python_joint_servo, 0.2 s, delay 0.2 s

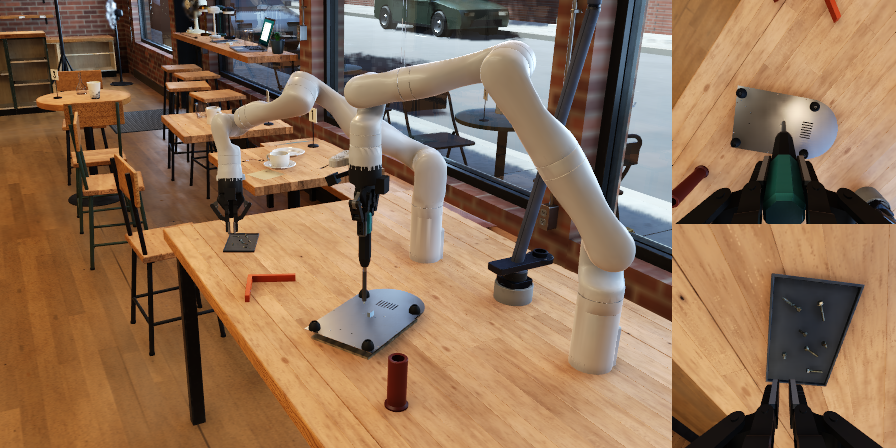R joints -25 60 40 65 -49 78 -43, 551 -666 831, 10 26 -96, -94 34 0, 10. L joints 35 34 -21 71 12 78 -4, 421 -54 1020, -1 0 -100, -79 -62 0, 27. Camera 1146 1254 1576, -42 -84 -35, -90 44 0
right.servo_j([-0.433, 1.044, 0.693, 1.136, -0.852, 1.365, -0.744])
right.gripper.move(0.010)
left.servo_j([0.611, 0.591, -0.370, 1.236, 0.206, 1.357, -0.065])
left.gripper.move(0.027)

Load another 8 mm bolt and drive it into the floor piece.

right.servo_j([-0.433, 1.043, 0.693, 1.137, -0.852, 1.365, -0.743])
left.servo_j([0.611, 0.598, -0.369, 1.248, 0.209, 1.339, -0.066])
left.gripper.move(0.017)
